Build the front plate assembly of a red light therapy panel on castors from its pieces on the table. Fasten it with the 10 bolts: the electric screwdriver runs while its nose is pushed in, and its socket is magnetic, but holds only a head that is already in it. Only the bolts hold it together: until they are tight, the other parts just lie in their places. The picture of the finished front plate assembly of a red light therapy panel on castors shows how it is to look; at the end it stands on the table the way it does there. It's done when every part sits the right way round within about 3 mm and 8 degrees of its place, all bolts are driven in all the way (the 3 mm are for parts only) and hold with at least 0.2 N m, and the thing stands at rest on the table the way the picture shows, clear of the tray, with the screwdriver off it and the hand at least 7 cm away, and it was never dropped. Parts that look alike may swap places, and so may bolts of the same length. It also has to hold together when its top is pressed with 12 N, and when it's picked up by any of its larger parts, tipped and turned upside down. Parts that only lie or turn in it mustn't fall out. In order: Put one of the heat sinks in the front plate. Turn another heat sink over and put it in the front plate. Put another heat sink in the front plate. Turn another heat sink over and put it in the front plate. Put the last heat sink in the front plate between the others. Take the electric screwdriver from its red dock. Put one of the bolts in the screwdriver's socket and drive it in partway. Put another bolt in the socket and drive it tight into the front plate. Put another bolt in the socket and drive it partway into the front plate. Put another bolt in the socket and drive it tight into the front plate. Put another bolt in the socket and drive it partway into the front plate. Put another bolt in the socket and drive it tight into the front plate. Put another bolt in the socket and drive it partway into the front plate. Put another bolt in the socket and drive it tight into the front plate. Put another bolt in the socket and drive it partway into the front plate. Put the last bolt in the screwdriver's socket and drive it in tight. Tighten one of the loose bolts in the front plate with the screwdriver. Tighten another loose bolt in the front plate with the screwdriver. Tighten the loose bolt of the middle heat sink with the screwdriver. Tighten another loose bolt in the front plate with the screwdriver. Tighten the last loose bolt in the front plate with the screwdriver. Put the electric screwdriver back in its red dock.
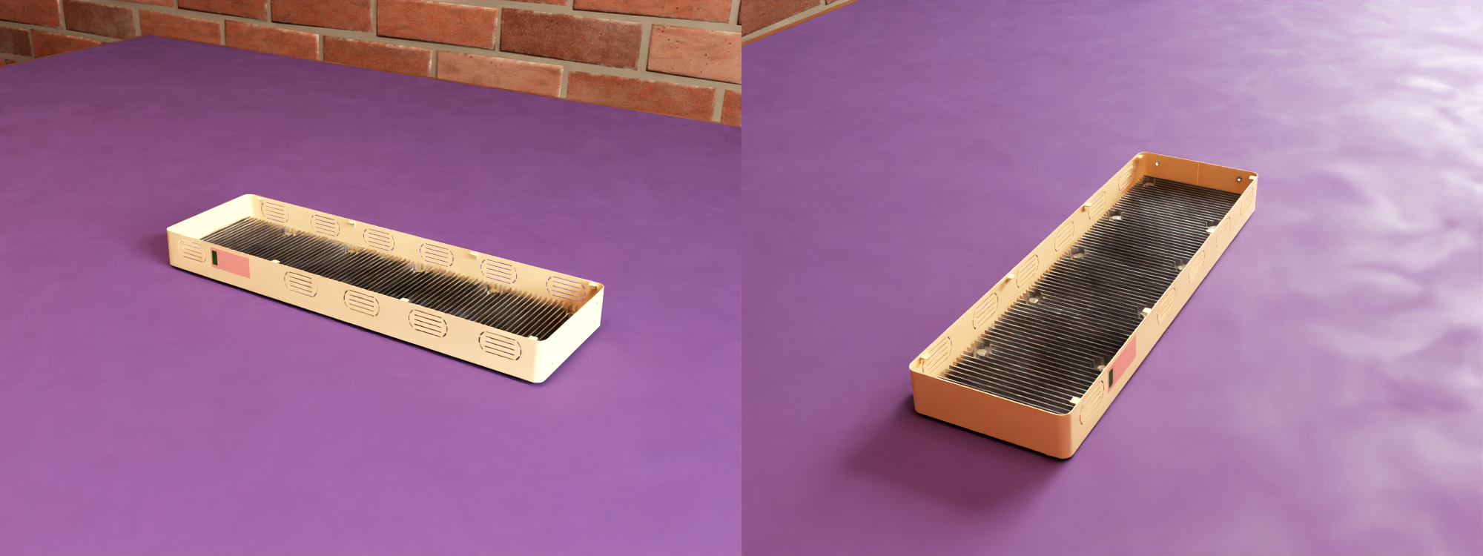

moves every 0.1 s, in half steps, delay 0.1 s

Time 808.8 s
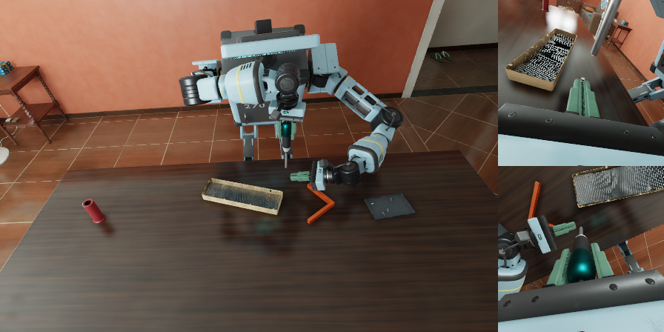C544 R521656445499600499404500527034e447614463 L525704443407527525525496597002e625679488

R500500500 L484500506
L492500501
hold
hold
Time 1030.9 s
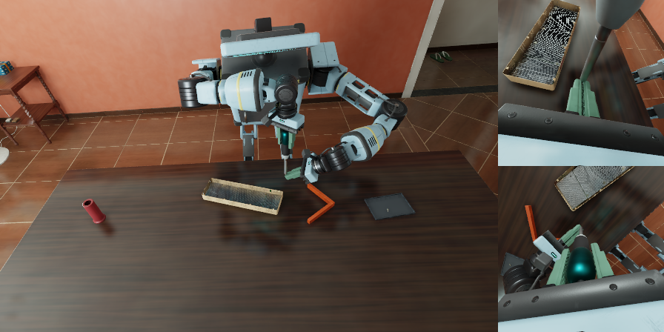C544 R521664444500600500420500560034e446616462 L522704444421558522527500596002e624665481

R500498500500432500500
R500500500500426500500 L500498500
R500500500500426500500
R499500502500428500500
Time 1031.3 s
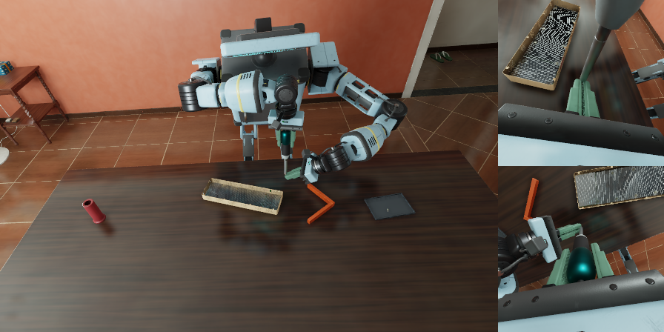C544 R521664444500600499401500515034e446619461 L522704444421558522527500596002e624665481

R499500502500428500500e498506499
R500498500500428500500
R500498500500434500500
R500498500500452500500
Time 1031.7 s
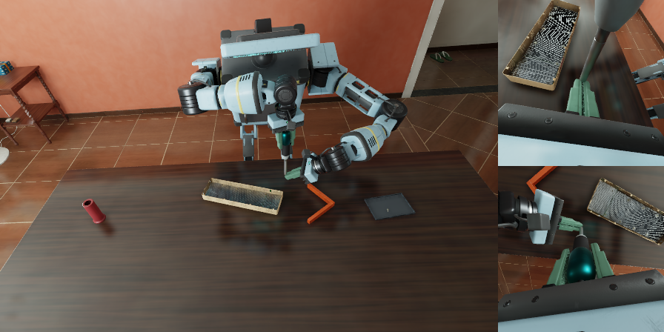C544 R521664444501600499408500461034e445621461 L521704444421558522527500596001e624666481

R500498500500482500500
R500498500500528500500
R499498502500560500500
R500498503500572500500
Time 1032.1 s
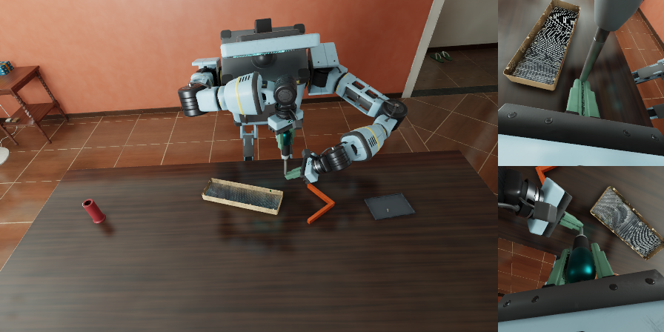C544 R521664444501600499413501451034e445622461 L522704444421558522527500596002e624666481

R502498501500572500500
R501498498502572501500
R500498500500572500500
R500498500500574500500
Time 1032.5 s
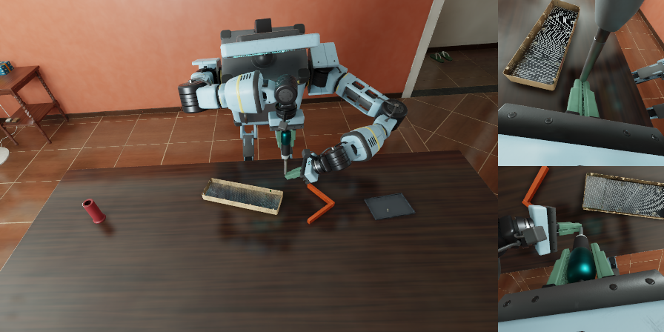C544 R521664444500600499400500504034e446619461 L522704444421558522527500596001e624666481

R500498500500570500500
R500498500500560500500
R500498500500542500500
R500496500501514498500
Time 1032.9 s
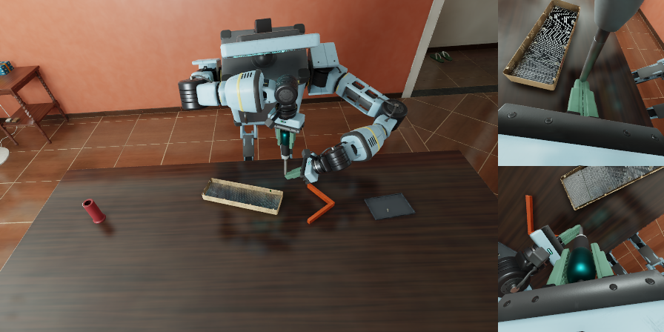C544 R521664444500600499415500553033e446617462 L522704444421558522527500596000e624666481

R500496500500496497500
hold
R502498501500498500500
hold
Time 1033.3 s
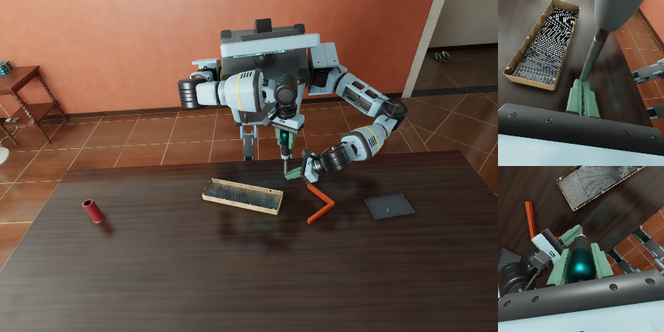C544 R520664444500600500418500557034e446616462 L522704444421558522527500596002e624666481

hold
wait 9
R500496500
R500494500501498498500
R500490500501492498500
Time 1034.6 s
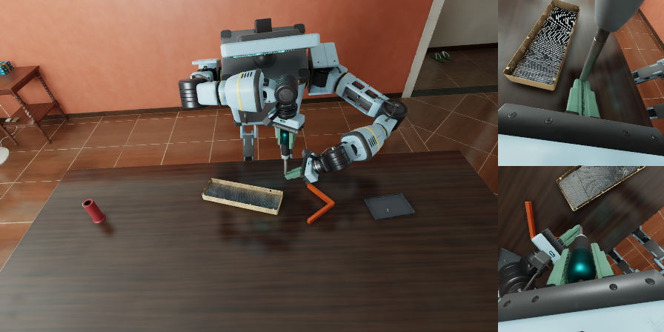C544 R520664444500600500417500556034e446616462 L522704444421557522527500596002e624666481

R502486501501482498500
R502482501501474498500
R500484500498468499500
R500488500497468500500e500492503
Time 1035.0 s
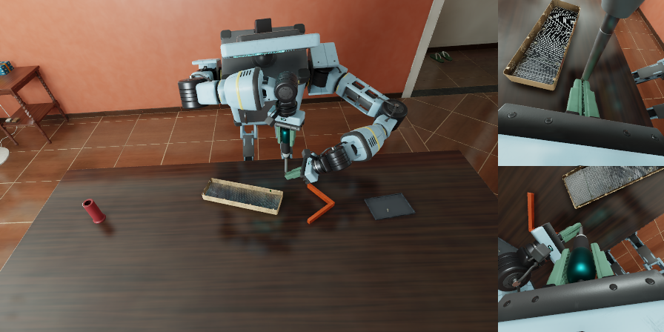C544 R521661444501600500410500543034e446616462 L522704444421558522527500596002e624666481

R500492500499474502500
R500494500500482500500
L500502500
hold
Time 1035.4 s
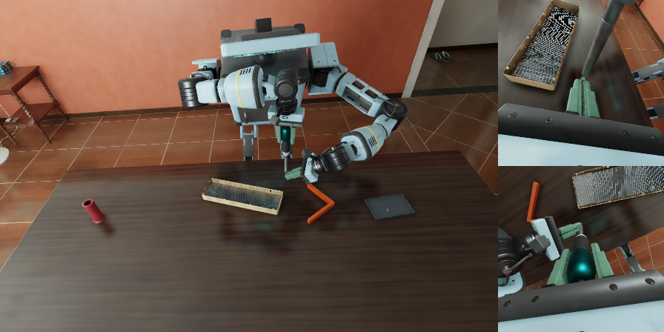C544 R521660444500600499404501527034e446616463 L522704444421558522527500596002e624666481

hold
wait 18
R500498500500504500500
R499504502500530500500
R496512502500558500500
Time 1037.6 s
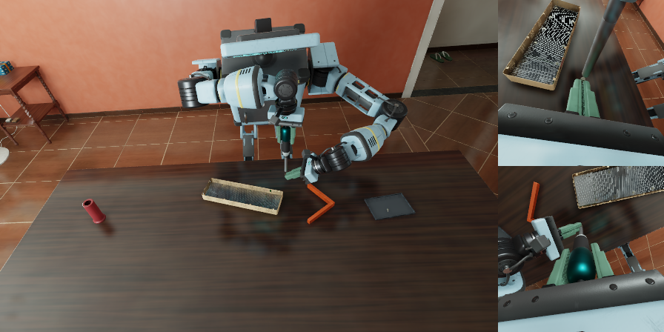C544 R521660444501600499404501528034e446616463 L522704444421558522527500596002e624666481

R496514502500558500500
R497512500500544500500 L500498500
R500506500502524501500
R500502500502506501500
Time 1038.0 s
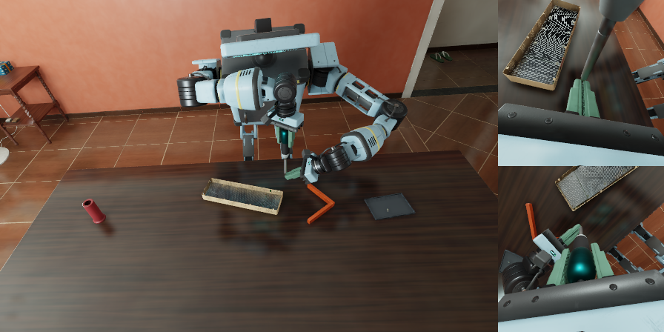C544 R520663445500600499422501562034e445615463 L521704444421558522527500596002e624666481

R501502498500486500500
R501502498500470500500
R500502500500450500500
R500500500498434499500
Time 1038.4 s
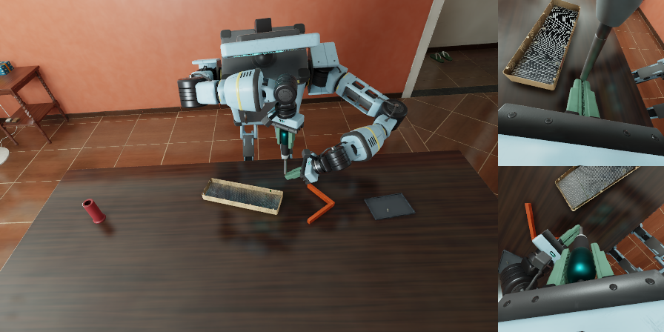C544 R520664444500600500417500556034e445616462 L522704444421558522527500596002e624666481

R500500500500428500500
R500502500500428500500
R500502500500428500500
R500502500500428500500
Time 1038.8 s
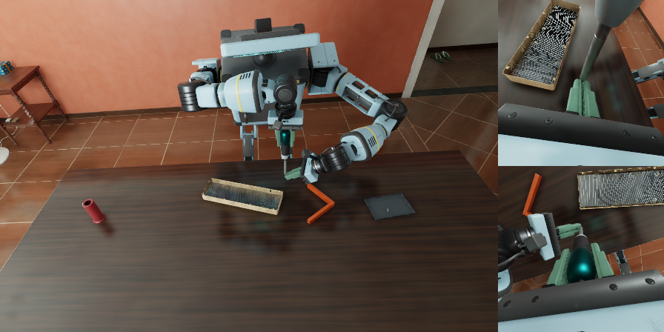C544 R520664444500600499400500507034e445619461 L522704444421558522527500596002e624666481

R500502500500426500500
R503502500500428500500
R502502501500446500500
R500500500500468500500
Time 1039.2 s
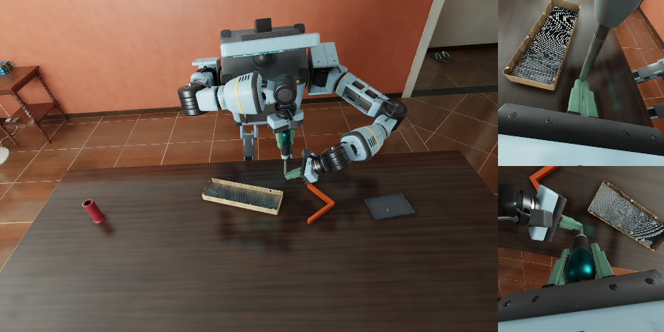C544 R520664444501600500412501453034e445622460 L521704444421558522527500596000e624665481

R500498500500510500500e499492502
R500498500500550500500
R499498502500570500500
R499500502500574500500
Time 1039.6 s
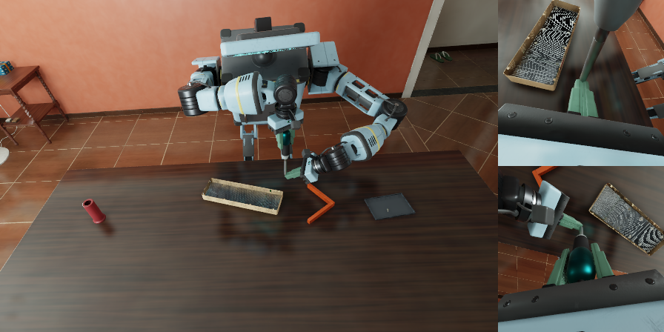C544 R520664444501600500409500458034e445621461 L521704444421558522527500596000e624665481

R500498500500572500500
R500498500500572500500
R499498502500574500500
R499500502500572500500
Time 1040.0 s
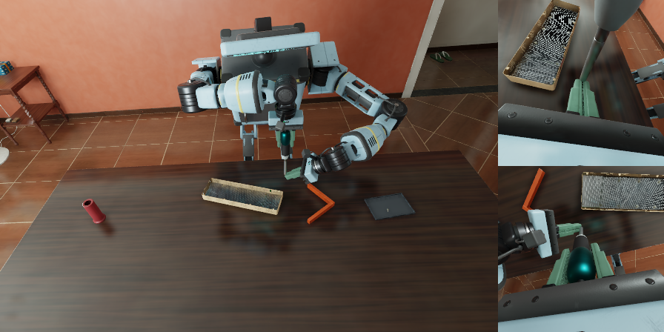C544 R520664444500600499401500512034e445619461 L521704444421558522527500596001e624665481

R499500502500564500500
R500498500500552500500e503484507
hold
R500496500499500502500
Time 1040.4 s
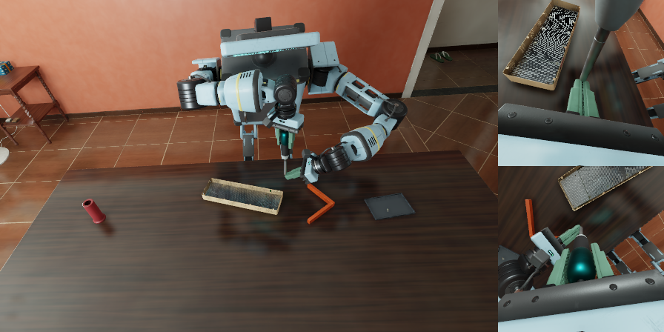C544 R520664444500600500418500557033e445616462 L521704444421558522527500596000e624665481

R500496500500494500500
hold
hold
hold
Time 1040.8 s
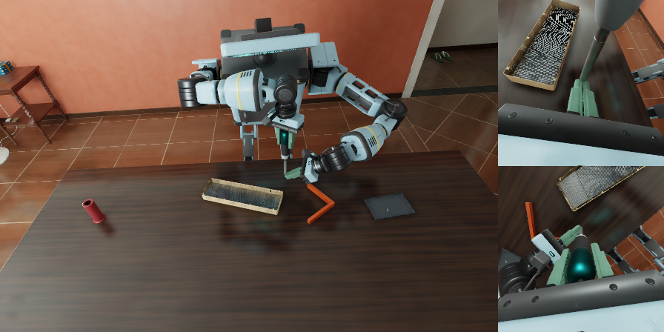C544 R520664444500600499418500557034e445616463 L522704444421558522527500596000e624665481

hold
hold
hold
hold
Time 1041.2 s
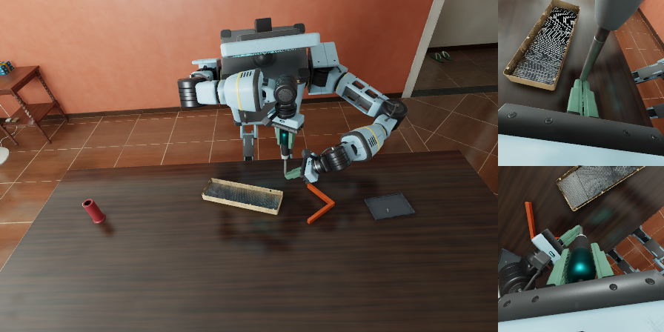C544 R520664444500600499418500557034e445616463 L522704444421558522527500596000e624665481

hold
hold
hold
hold
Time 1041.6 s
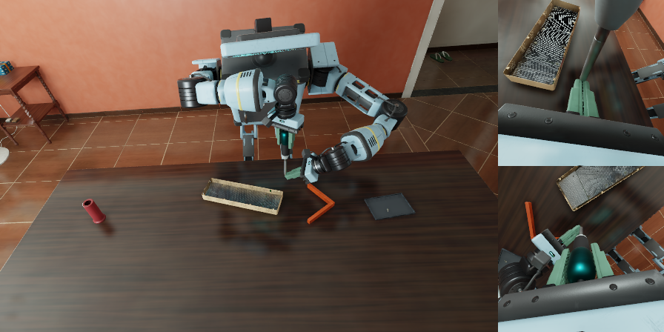C544 R520664444500600500418500557034e445616463 L522704444421558522527500596000e624665481

hold
hold
hold
R500496500500498500500
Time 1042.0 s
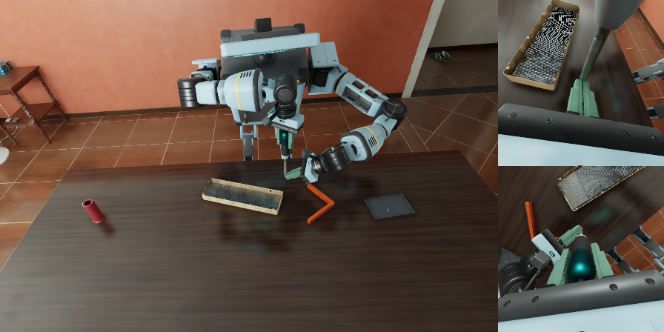C544 R520664444500600499418500557034e445616463 L522704444421558522527500596000e624665481

R499492502500494500500
R500488500500486500500
R500484500500478500500
R500484500500470500500
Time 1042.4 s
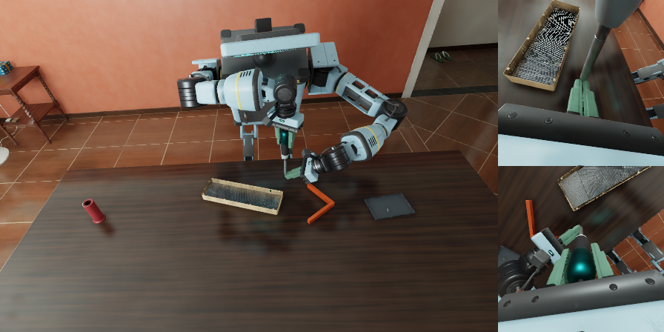C544 R520663444500600499415500552034e445616463 L521704444421557522527500596000e624665481

R502486501500466500500
R500490500500470500500
R500492500500480500500 L499502502
R500496500500490500500
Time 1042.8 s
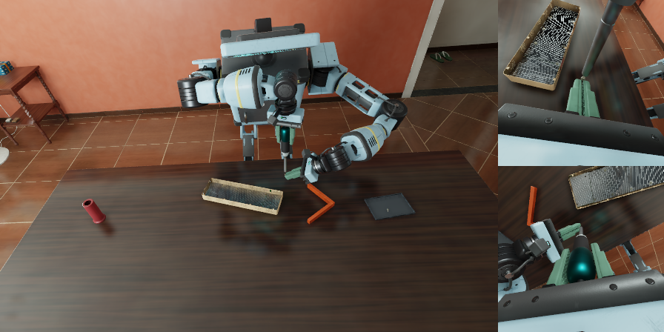C544 R520660444500600499405500531034e446616463 L522704444421558522527500596002e624665481

L500500500
hold
hold
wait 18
R499500502500514500500
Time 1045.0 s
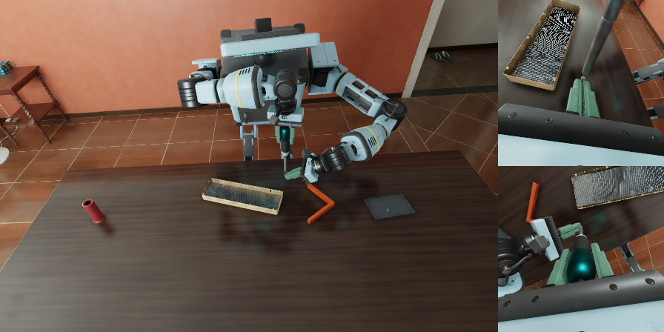C544 R520660444500600499404500527034e446616463 L521704444421558522527500596002e624666481

R500506500500544500500
R500510500500560500500
R502510501500552500500
R500508500500534500500
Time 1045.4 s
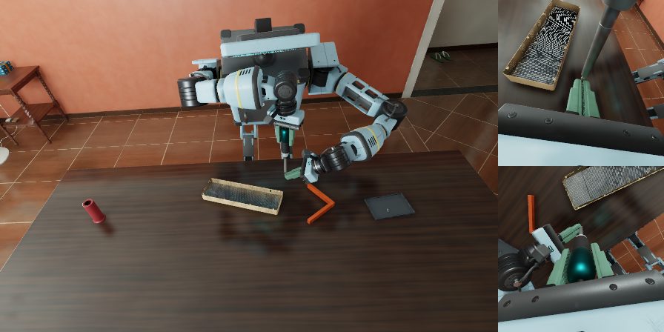C544 R520662444500600500415500552034e445615463 L521704444421558522527500596002e624666481

R499504502500514500500
R499504502500496500500
R500502500500480500500
R500502500500460500500
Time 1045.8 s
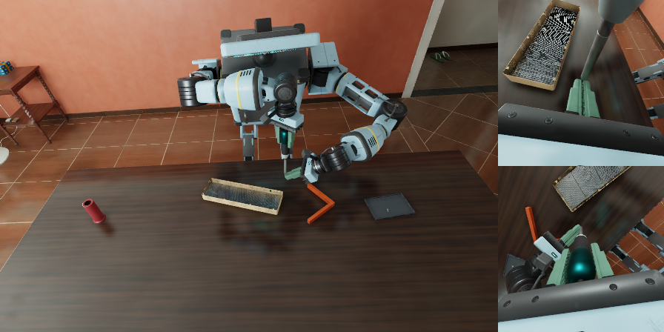C544 R520663444500600500423500563034e445615463 L521704444421558522527500596002e624666481

R500500500500442500500
R500500500500432500500
R500500500500428500500 L500498500
R500500500500428500500
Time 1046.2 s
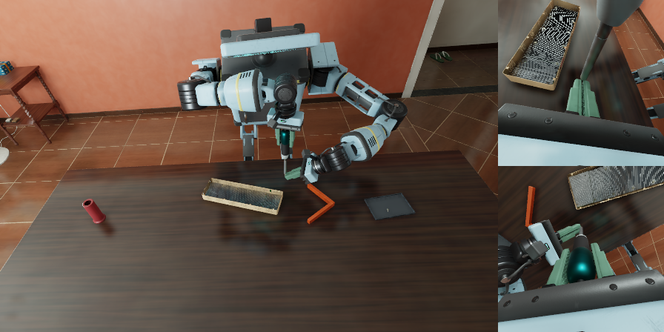C544 R520664444500600499404500528034e445618462 L522704444421558522527500596002e624666481

R500500500500428500500
R500500500500428500500
R502500501500426500500
R502500501500436500500
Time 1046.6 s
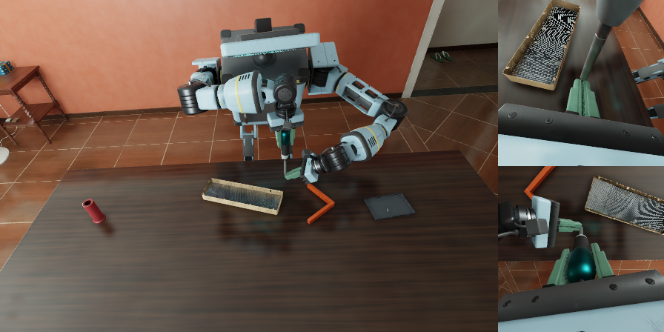C544 R520664444501600499404500473034e445621461 L521704444421558522527500596002e624665481

R500500500500454500500
R500500500500488500500
R500498500500532500500e499488504
R500498500500562500500 Le500496500
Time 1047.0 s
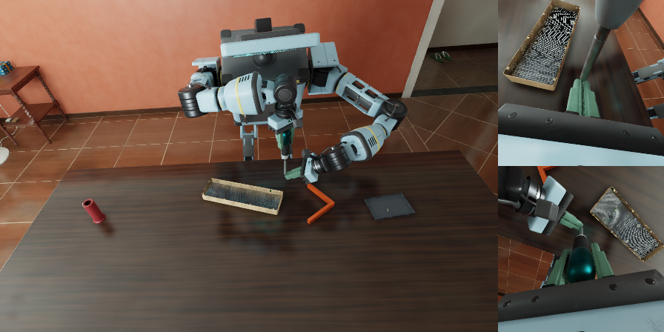C544 R520664444501600499417500444034e445622460 L521704444421558522527500596002e624665481

R500496500500572500500
R500496500500574500500
R499500502500572500500
R499498502500572500500
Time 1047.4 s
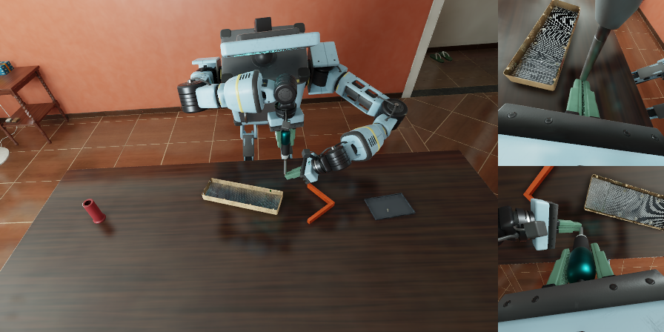C544 R520664444500600499400500491034e445619461 L521704444421558522527500596002e624665481

R499498502500572500500
R500498500502568501500
R500498500502560501500
R500498500500540500500
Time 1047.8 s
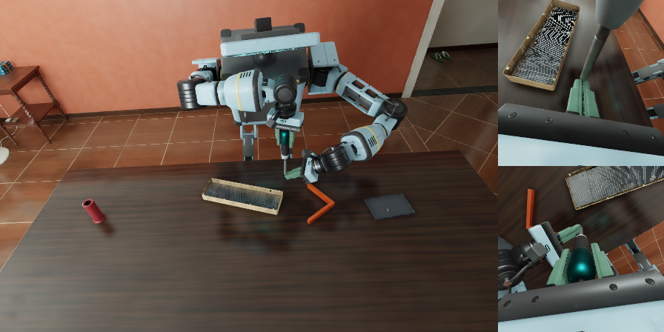C544 R520664444500600499410500544034e445616462 L521704444421558522527500596000e624665481

R499498502500512500500
R500496500500496500500
hold
hold
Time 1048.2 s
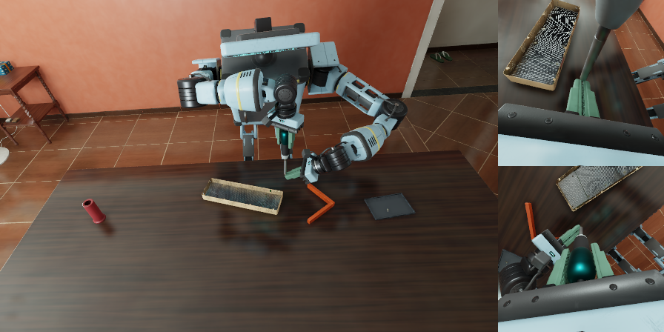C544 R520664444500600499418500558034e445616462 L521704444421558522527500596002e624665481

hold
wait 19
L499502502500500500514
L499502502500500500508
hold
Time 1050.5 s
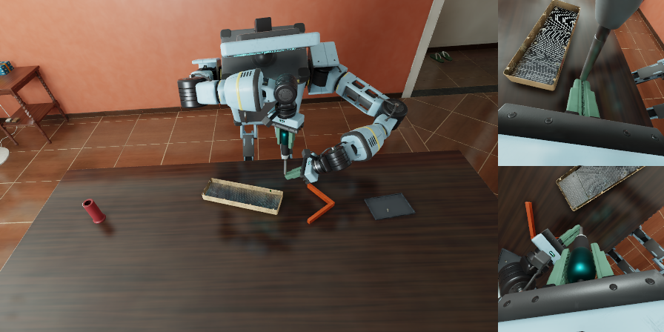C544 R520664444500600500418500557034e445616462 L521704444421557522527500596003e624665481

hold
hold
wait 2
R500494500
R500488500
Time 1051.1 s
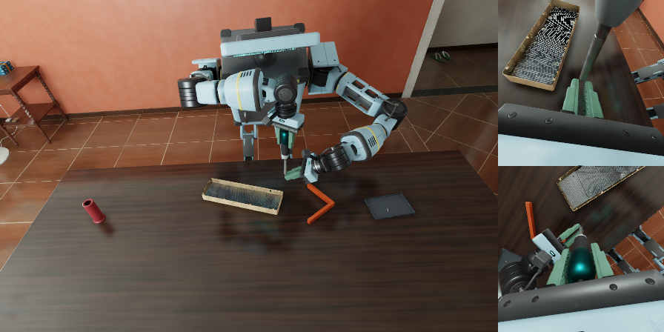C544 R520664444500600499418500557034e445616462 L521704444421557522527500596010e624665481

R502484501
R502484501
R500488500
R498492499 L499500494500502500500
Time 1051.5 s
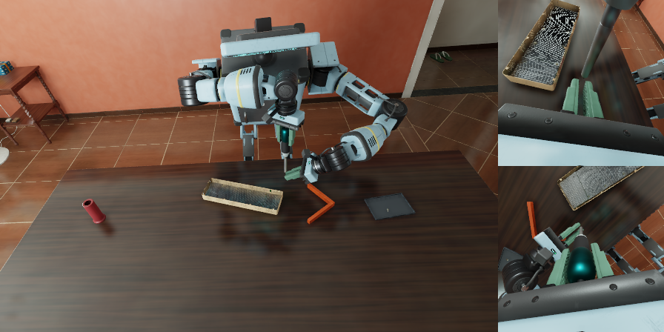C544 R520661444500600499418500557034e446614463 L521704444421557522527500596010e624665481

L493500485500506503500
R498496499500498500500 L485500470503512507500
R496498495500494500500 L476502454506516509500
R493502485500490500500 L472500443506520512500
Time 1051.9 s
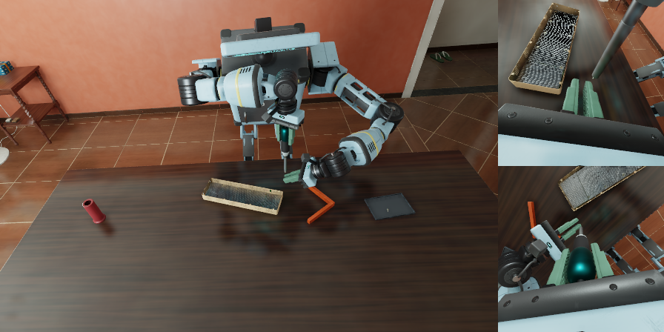C544 R520660444500600499417500556034e446614463 L519704439421554528533500594010e620667478

R490510473500482500500 L468498441507524515500
R485518465500474500500 L467500442507524515500
R481532457500470500500 L471508448504520512500
R481544455500468500500 L477516457503516510500
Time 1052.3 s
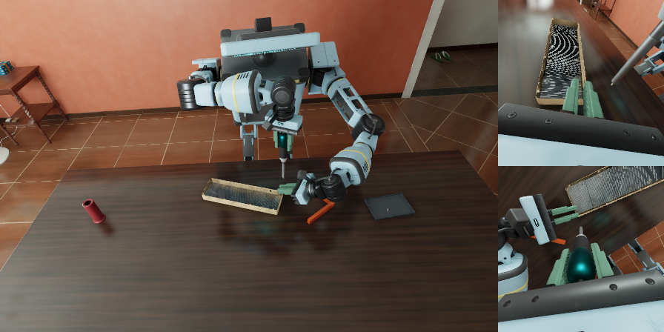C544 R517663438500600499409500542034e445617462 L512704427422544544549499587010e600671468

R487544464500476500500 L487524474504508505500
R492538477500484500500 L495526487500504503500
R497526490 L501522496
R498514499 L498514499
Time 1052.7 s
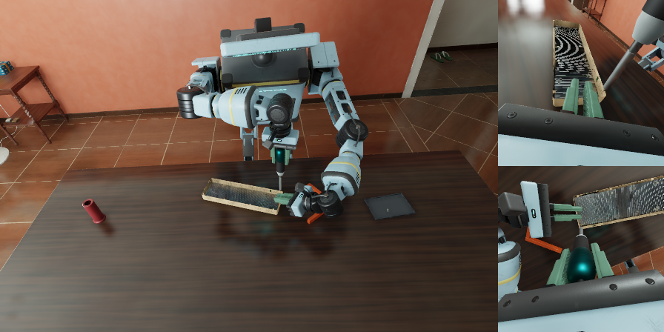C544 R515673431500600500404500527034e443623460 L510709422423540550555500584010e584673463

hold
R502500501 L500502500
hold
hold
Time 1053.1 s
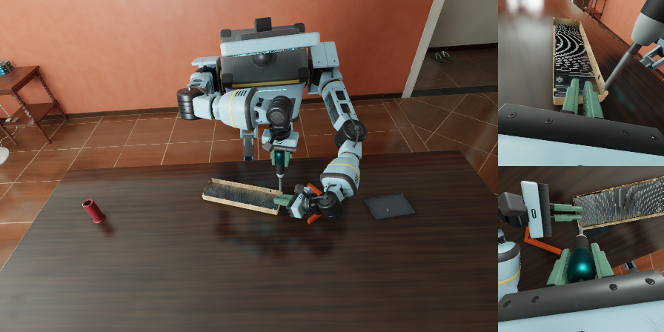C544 R515674431500600499404500527034e443624460 L510710422423540550554500584010e583673463

hold
hold
hold
hold
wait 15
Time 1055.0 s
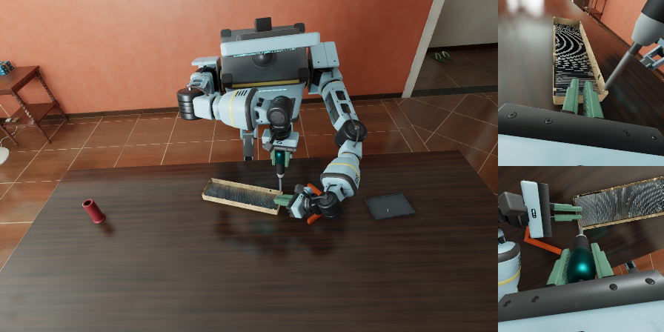C544 R515674431500600500404500527034e443624460 L510710422423540550554500584010e583673463

hold
hold
hold
hold
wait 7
